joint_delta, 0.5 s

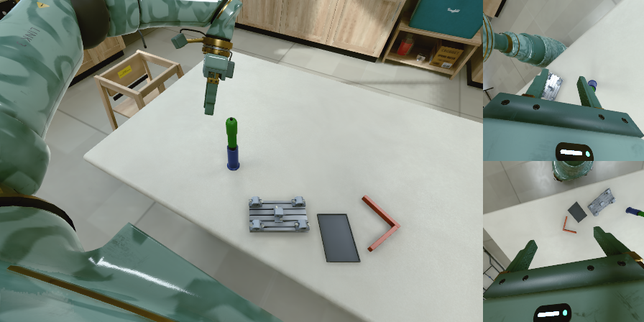R joints 131 43 -96 108 -100 124 -157, 369 -182 579, 1 0 -100, 0 100 0, 110. L joints 99 40 -115 62 -107 127 101, 465 344 333, -50 -7 -86, 68 59 -44, 56. Torso joints 448. Base. Camera 99 38 718, 53 31 -79, 50 -87 0

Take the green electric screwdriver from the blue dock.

L507502531526497386266500 B500500500
